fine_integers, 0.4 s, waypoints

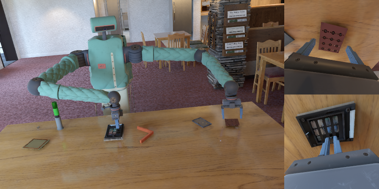R 658 77 51, 0 0 -100, -100 2 0, 14. L 689 847 51, 11 5 -99, 30 95 8, 100. Base. Camera 2022 223 828, -92 2 -38, 6 100 -8
65814,7652,5105,21989,-22413,0,1359,68916,84685,5076,4621,30046,1050,10007,0,0,0

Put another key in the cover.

66036,7668,3581,21537,-22858,18,938,68904,84695,5086,4622,30045,1049,10007,1,1,3
